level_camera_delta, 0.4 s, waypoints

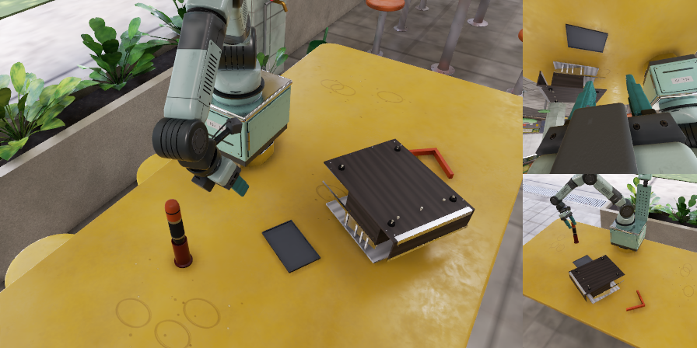R -65 633 651, 32 86 40, -81 3 59, 52. Camera 911, 0 68 73, 100 0 0

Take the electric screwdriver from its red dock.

R374516495457481530500
